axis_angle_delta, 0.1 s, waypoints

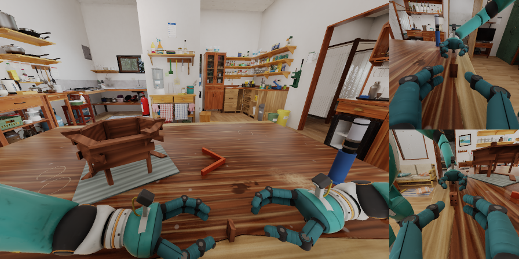R 382 -176 50, 1 99 -13, 100 -1 0, 34, tips 0 -26 146, 12 25 147, -12 25 147. L 379 -45 43, -1 -99 -12, -100 1 0, 40, tips 0 29 146, 12 -28 147, -12 -28 147. Base. Head -5 20. Camera 201 -9 321, 93 -9 -34, -9 -100 0

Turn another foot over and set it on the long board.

right rotation: -0.06 -0.41 0.91 0.2; gripper: 3.4; thumb: 0.0 0.0 0.0; index: 0.0 0.0 0.0; middle: 0.0 0.0 0.0
left position: 0.0 0.0 0.0; rotation: 0.63 0.73 0.25 0.2; gripper: 3.9; thumb: 0.0 -0.2 0.0; index: 0.0 0.2 0.0; middle: 0.0 0.2 0.0
base: 0.0 0.0 0.0
